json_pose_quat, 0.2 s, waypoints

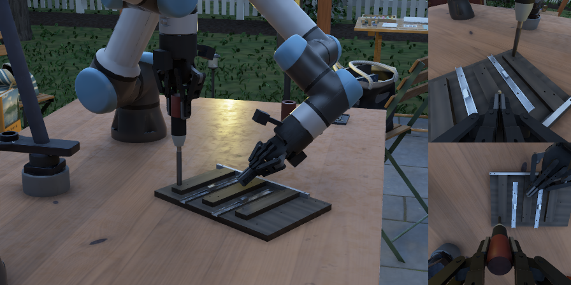R 290 38 958, 0 0 -100, 87 -50 0, 31. L 432 73 808, -67 -38 -64, -50 87 0, 2. Camera 687 -1263 1324, -23 92 -31, 97 24 0
{"right": {"position": [0.290, 0.038, 0.958], "rotation": [0.001, -0.865, -0.502, 0.001], "gripper": 0.031}, "left": {"position": [0.432, 0.073, 0.808], "rotation": [0.411, 0.233, -0.875, 0.107], "gripper": 0.002}}

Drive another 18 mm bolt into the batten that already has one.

{"right": {"position": [0.290, 0.038, 0.968], "rotation": [0.001, -0.865, -0.502, 0.002], "gripper": 0.010}, "left": {"position": [0.432, 0.073, 0.806], "rotation": [0.410, 0.234, -0.875, 0.106], "gripper": 0.000}}
